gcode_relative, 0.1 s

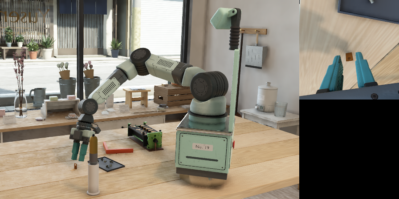R 528 72 44, 6 34 -94, -98 18 1, 26. Camera -153 1513 623, 25 -95 -20, -97 -26 3

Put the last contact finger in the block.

G91 G1 X0.4 Y0.5 Z-2.5 A0.0 B0.0 C0.0 S19.3
